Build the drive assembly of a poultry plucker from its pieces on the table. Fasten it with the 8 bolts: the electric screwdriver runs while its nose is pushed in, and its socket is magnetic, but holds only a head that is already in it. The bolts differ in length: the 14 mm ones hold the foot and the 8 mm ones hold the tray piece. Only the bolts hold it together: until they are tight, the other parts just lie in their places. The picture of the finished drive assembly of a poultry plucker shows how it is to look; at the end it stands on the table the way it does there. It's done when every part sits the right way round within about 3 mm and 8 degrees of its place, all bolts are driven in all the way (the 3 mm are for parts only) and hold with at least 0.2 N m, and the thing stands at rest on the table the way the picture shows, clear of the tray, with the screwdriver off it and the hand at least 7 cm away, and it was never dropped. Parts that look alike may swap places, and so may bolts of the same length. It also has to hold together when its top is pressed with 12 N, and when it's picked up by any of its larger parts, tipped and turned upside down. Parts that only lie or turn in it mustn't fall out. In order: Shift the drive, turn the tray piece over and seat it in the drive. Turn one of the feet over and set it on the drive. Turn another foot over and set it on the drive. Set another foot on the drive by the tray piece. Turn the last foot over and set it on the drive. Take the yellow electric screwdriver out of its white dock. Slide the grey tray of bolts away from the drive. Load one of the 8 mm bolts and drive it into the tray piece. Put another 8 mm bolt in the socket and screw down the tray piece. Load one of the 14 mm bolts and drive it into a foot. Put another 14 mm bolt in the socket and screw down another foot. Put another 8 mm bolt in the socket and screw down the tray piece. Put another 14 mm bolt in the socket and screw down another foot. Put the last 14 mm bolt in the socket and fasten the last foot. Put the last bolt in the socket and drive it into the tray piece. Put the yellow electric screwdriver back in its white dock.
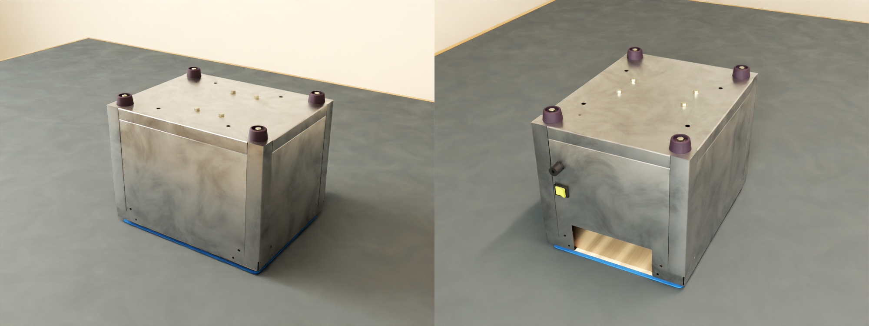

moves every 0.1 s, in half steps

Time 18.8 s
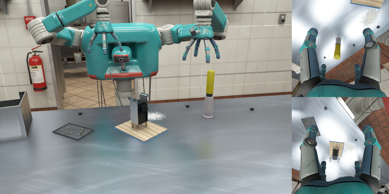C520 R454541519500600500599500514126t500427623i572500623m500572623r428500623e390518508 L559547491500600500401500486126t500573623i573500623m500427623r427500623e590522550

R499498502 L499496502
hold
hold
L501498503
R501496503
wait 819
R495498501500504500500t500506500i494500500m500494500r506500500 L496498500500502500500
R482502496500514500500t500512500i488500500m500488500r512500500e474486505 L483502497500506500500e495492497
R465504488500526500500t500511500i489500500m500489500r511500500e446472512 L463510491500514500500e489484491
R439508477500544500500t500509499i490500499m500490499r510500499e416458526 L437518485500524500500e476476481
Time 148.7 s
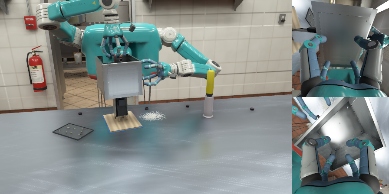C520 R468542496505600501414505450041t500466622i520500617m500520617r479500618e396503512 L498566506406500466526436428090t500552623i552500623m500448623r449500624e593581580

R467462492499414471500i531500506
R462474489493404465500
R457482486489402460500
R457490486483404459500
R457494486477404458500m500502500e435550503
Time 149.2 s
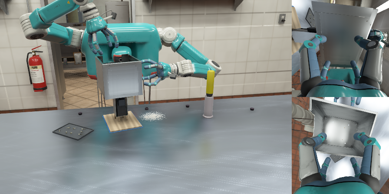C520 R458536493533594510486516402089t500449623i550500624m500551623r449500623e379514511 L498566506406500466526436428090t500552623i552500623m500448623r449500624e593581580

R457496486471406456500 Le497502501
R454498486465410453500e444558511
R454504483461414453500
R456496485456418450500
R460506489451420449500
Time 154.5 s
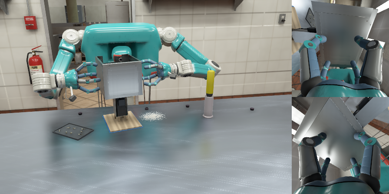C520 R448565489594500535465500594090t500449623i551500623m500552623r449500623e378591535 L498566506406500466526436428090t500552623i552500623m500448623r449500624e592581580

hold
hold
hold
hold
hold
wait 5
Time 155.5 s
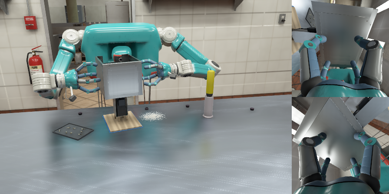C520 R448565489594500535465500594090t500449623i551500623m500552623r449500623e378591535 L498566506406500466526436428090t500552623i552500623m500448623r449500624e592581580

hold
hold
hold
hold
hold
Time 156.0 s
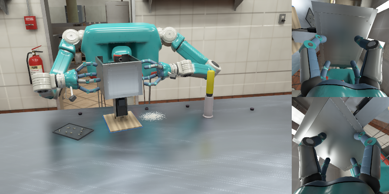C520 R448565489594500535465500594090t500449623i551500623m500552623r449500623e378591535 L498566506406500466526436428090t500552623i552500623m500448623r449500624e592581580

hold
hold
L496496500
R500496500 L488496497
R502498501 L480496495
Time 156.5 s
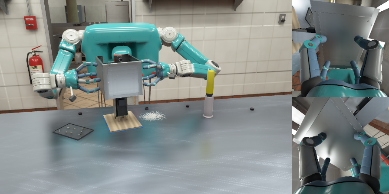C520 R448565489594500535465500594090t500449623i551500623m500552623r449500623e378591535 L497566506406500466526436428090t500552623i552500623m500448623r449500624e592581579

R503498502 L475494492
R505498503 L475494492
R507496504 L478496494
R511496505 L483496494
R513496506 L486496496
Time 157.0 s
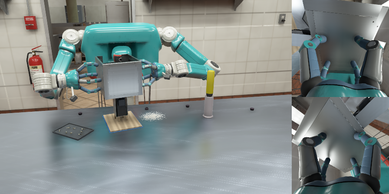C520 R449565489594500534466500594090t500449623i551500623m500552623r449500623e379591535 L491566504406500466526436428090t500552623i552500623m500448623r448500623e590580574

R516496508 L483496497
R520496510 L482496496
L482496496
hold
Ri501500501 Li500500501
hold
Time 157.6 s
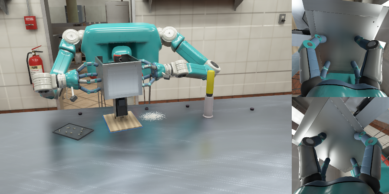C520 R449565488594500534466500594090t500448623i552500623m500552623r448500623e379591535 L491566503406500467526436427090t500552623i552500622m500448623r448500623e590580573

hold
hold
Rt500500499 Lm500501500
hold
Rr499500501
Rm500499501 Li500500502m500501501
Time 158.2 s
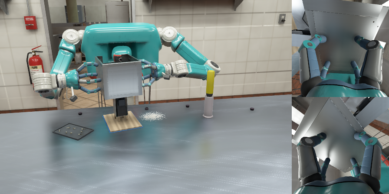C520 R449565488594500534466500594090t500448623i552500623m500552623r448500623e379591535 L491566503406500466526436428090t500552623i552500623m500448623r448500622e589580573

hold
Lr500500502
Rt500500501r499500502
hold
hold
Li501500501
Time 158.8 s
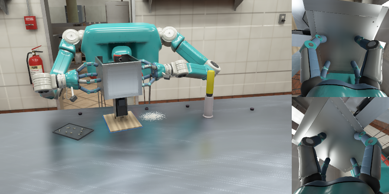C520 R448565488594500534466500594090t500448623i552500623m500552623r449500623e379591535 L491566503406500466526436428090t500552623i551500624m500448623r448500623e590580574

R522496511500500500500
hold
Ri501500502
Li501500500
hold
R523496512
Ri502500501
hold
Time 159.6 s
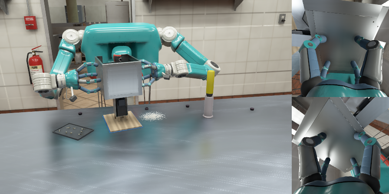C520 R448565488594500534466500594090t500448623i551500624m500552623r449500624e379591535 L491566503406500466526436428090t500552623i552500623m500448623r448500623e589580574

Rr498500500
hold
hold
hold
Ri502500500
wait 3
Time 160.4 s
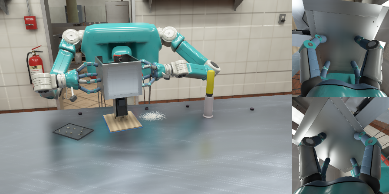C520 R448565488594500534466500594090t500448623i551500623m500552623r448500623e379591535 L491566503406500467526436428090t500552623i552500623m500448623r448500623e589580574

hold
Ri503500501
hold
hold
Lm500502500
Li502500501
hold
Rr498500501
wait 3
Lr501500501
hold
Rr497500500
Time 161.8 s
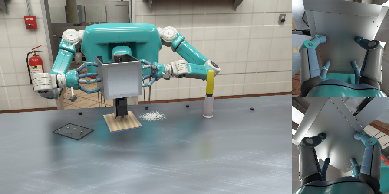C520 R448565488594500534466500594090t500448623i552500623m500552623r448500623e379591535 L491566503406500466526436428090t500552623i552500623m500448623r448500623e589581574

L480492497r501500502
R522490511 L480488497m500502501
R522482511r497500501 L482482498
R522472514503500499500 L482472498502500501500i501500501
R521462515508500502500i503500501 L482464498507500504500r499500501
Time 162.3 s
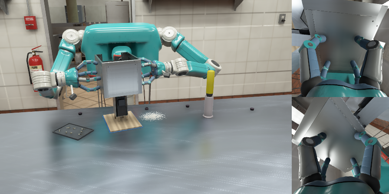C520 R448562488594500534466498594090t500448623i552500623m500552623r449500623e379591535 L491563503406500467526438426090t500552623i553500623m500448623r450500624e590578572

R519456514516500505500 L482456496515498507500i500500501
R520454513525498508500i502500501 L482452496524498510500r498500501
R523456512537498513500r495500501 L483452497536498515500
R525460513546498517500i501500501r494500501 L486456496545498518500i499500501r497500501
R525464513550498519500 L486462496550498519500
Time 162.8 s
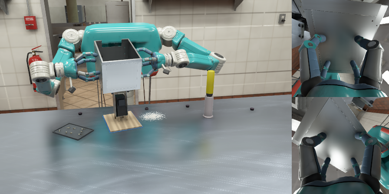C520 R448553488594499534468465588090t500448623i553500623m500552623r450500623e377587531 L491553503406500467531467411090t500552623i553500623m500448623r450500623e595568568

R525470513551498520500e490484489 L484470495551498520500
R525478513551498520500i500500501r493500501 L483476497551498520500i498500500r496500500
R524482515551498520500 L483480497551498520500
R524486515551498520500 L483484497551498520500i497500500
R524490515551498520500m500499500r492500501 L484486495551498520500r495500501
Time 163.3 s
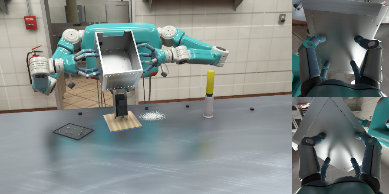C520 R449549488594499534477426563090t500448623i553500623m500552623r450500623e373583529 L491550503406500467533513406090t500552623i554500623m500448623r450500623e597559566

R525490513551500520500i499500501 L484488495551498520500i496500501
R525490513551498520500r492500501 L484488495551498520500r494500501
R524490515551498520500 L484490495551498520500
R525492513551498520500r492500500 L483494497551498520500i495500502
R525492513551498520500i501500501m500499500r493500500e490486494 L483494497551498520500r493500501
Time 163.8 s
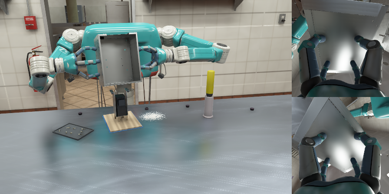C520 R449549487594499533493401516090t500448623i550500623m500552623r447500624e370580528 L492549502406500466525565428090t500552623i554500623m500448623r450500623e599554565

R523492512551498520500 L483494497552498518500i494500502
R522494514551500520500i502500501 L483494497552500518500
R522494514551500520500i503500501r496500501 L483494497551500520500
R522494514552498518500i504500501 L482494498551500520500i494500501r493500500
R522496514552498518500 L482494498551500520500m500501500
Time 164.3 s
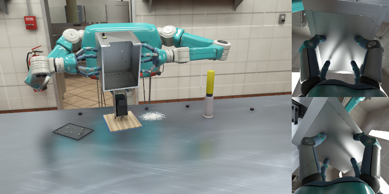C520 R449549487594499533510406467090t500448623i548500623m500551623r444500624e365577528 L492549502406500467512594468089t500552623i552500623m500449623r447500623e599550565

R522496514551498520500i506500501r499500500 L482494498551500520500m500501500
R522496514551498520500i508500501r501500500 L483496497553498521500
R522498514551498520500i509500501r502500500e490484494 L483496497551498520500
R522500514551498520500i510500501m500500501r503500500 L483498497551498520500r497500500
R522502514551498520500i511500501 L483500497553498521500
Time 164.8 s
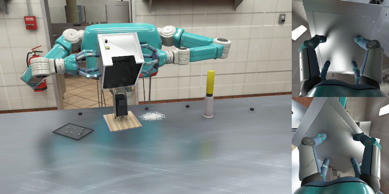C520 R450550487595499533523432431090t500448623i547500623m500551623r443500623e362573527 L493550502406500467496599511089t500552623i551500623m500449623r445500623e600548564

R524506515551498520500r505500501 L485504498554498519500i496500502r499500500
R523510516550498521500i512500501r506500501 L485510498552498518500i497500502
R521516515550498521500i512500500 L483516497551498520500r500500501
R520524513549498520500i513500500r507500501 L482526496550498519500m500500501r501500501
R522534514543496517500r508500501 L482534496547498515500m500499500
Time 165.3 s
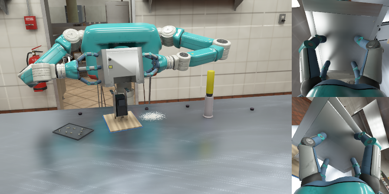C520 R450556486595500532531481407090t500448623i551500623m500552623r444500623e359571527 L493557501406499467478578559089t500552623i551500623m500449623r445500623e600549564

R521542515537496513500r509500501e504504500 L482540498538498511500i497500502r502500501
R521548515527496509500i511500499 L482548498528498508500
R521554515515496507500t500500499i512500499r510500500 L482554498517498506500r503500500e483548494
R521560515506496501500r510500500 L482560498r504500500
R521564515502496501500r510500500 L480564497503500499500
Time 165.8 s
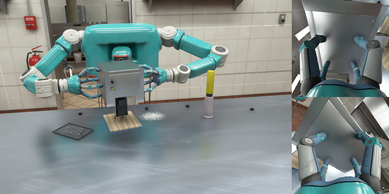C520 R450573486595500532532500405090t500448622i552500623m500552623r447500622e360575529 L493573501406499466474565572090t500552623i552500623m500448623r446500623e598559566

R521564515r510500501 L480564497i497500502r504500501
R523566516 L480566497501498498500r505500501
R523564516t500500501 L482566498
R523558516i509500500e527520505 L480560497r505500501
R522548514r507500502 L479552496
